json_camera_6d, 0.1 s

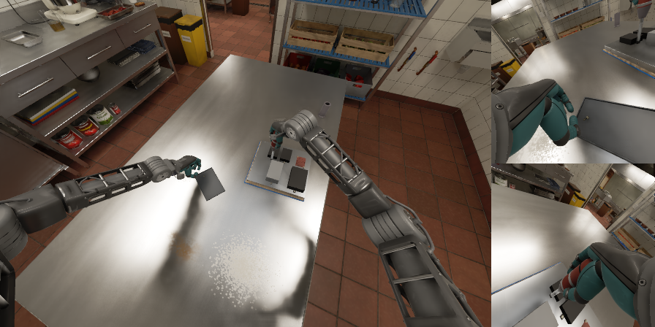R 129 -93 714, -1 54 84, -20 -83 53, 27, tips 15 23 124, 24 64 125, 7 66 126, -10 43 56. L -227 42 783, 24 55 80, -27 83 -49, 2, tips 17 -35 106, 18 -60 108, 6 -44 74, -10 -40 66. Base. Head 0 58. Camera 1479, 0 -52 -85
{"right": {"position": [0.129, -0.093, 0.714], "rotation": [-0.980, 0.160, -0.115, -0.197, -0.827, 0.526], "gripper": 0.027, "thumb": [0.015, 0.023, 0.124], "index": [0.024, 0.064, 0.125], "middle": [0.007, 0.066, 0.126], "ring": [-0.010, 0.043, 0.056]}, "left": {"position": [-0.227, 0.042, 0.783], "rotation": [0.933, 0.100, -0.346, -0.270, 0.830, -0.488], "gripper": 0.002, "thumb": [0.017, -0.035, 0.106], "index": [0.018, -0.060, 0.108], "middle": [0.006, -0.044, 0.074], "ring": [-0.010, -0.040, 0.066]}, "base": [0.000, 0.000, 0.000], "head": [0.001, 1.019]}

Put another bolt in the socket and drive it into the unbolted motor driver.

{"right": {"position": [0.129, -0.093, 0.714], "rotation": [-0.980, 0.159, -0.116, -0.197, -0.827, 0.526], "gripper": 0.012, "thumb": [0.018, 0.053, 0.114], "index": [0.022, 0.050, 0.120], "middle": [0.006, 0.050, 0.119], "ring": [-0.010, 0.042, 0.056]}, "left": {"position": [-0.227, 0.042, 0.783], "rotation": [0.933, 0.100, -0.346, -0.270, 0.830, -0.488], "gripper": 0.002, "thumb": [0.018, -0.035, 0.106], "index": [0.018, -0.060, 0.107], "middle": [0.006, -0.043, 0.074], "ring": [-0.010, -0.040, 0.066]}, "base": [0.000, 0.000, 0.000], "head": [0.001, 1.020]}
